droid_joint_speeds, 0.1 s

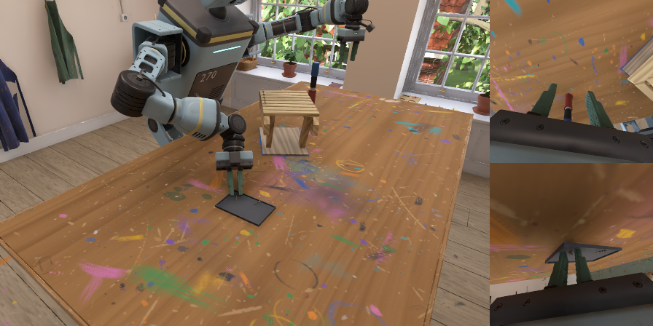R joints 110 59 -112 116 -150 86 121, 516 -398 19, 48 -53 -71, 74 67 0, 14. L joints 139 60 -91 89 100 -105 1, 521 400 281, 0 -1 -100, -49 -87 0, 52. Torso joints 371. Base. Camera 974 -1011 563, -50 71 -50, 81 58 2

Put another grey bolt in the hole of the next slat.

[0.00, 0.00, 0.00, 0.00, 0.00, 0.00, 0.00, 1.00, 0.00, 0.00, 0.00, 0.00, 0.00, 0.00, 0.00, 0.53, 0.000, 0.000, 0.000, 0.00]
